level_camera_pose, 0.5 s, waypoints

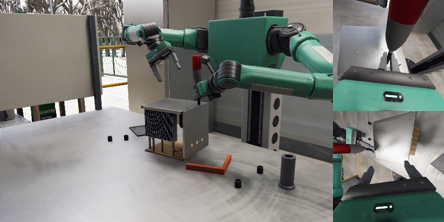R 5 140 1247, 38 81 -44, -78 54 32, 90. L 114 221 1126, -41 48 77, 86 -8 50, 10. Camera 438, -1 24 97, 100 3 0
R501535562538581456422554532090 L529555532459548577586492550010

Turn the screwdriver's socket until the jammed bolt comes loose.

L528555531439548563569492572000
